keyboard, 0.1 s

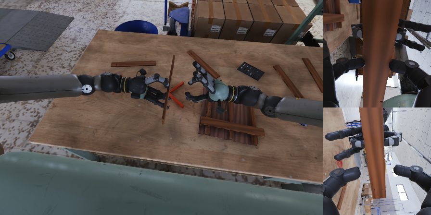R 95 425 341, -99 -3 13, 3 -100 0, 48, tips 0 -34 129, 23 102 129, 0 32 131, -23 101 131. L 26 428 333, 99 3 -14, 3 -100 0, 34, tips 0 27 129, 23 -84 143, 0 -26 131, -23 -88 141. Base. Camera 697, 0 86 52, 100 0 0

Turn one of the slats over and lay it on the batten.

R> a1 L> d8 s2 x14
